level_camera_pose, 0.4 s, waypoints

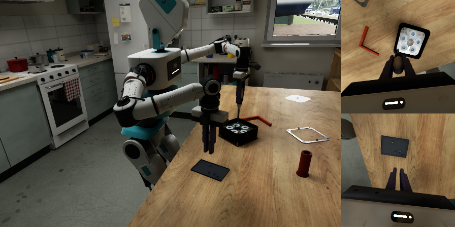R 125 489 783, 0 100 0, 80 0 -59, 12. L 364 454 1230, -1 100 0, -59 0 -81, 29. Base. Camera 650, -2 39 92, 100 5 0
R531622446500600500580500441012 L591614557499600500441500419029 B500500500

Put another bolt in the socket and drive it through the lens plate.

L591615557499600500441500419000
